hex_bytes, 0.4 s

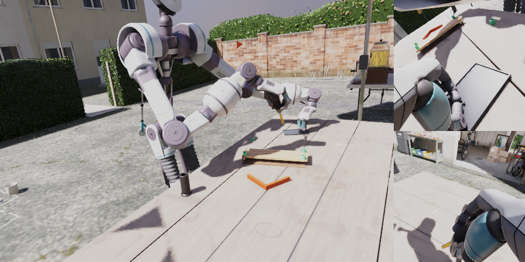R 377 325 1288, 22 92 34, 89 -5 -46, 22, tips 22 37 153, 33 77 154, 8 81 153. L 617 591 1583, -8 100 -1, 60 6 80, 0, tips 24 -48 131, 28 -69 133, 9 -54 87. Base. Camera 1352, -3 31 95, 99 11 0

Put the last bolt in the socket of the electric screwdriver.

800800800800800800F0F8008008008008008008008008008027FD81B800800800FFF80080A81E80180881D8017FF864800800800
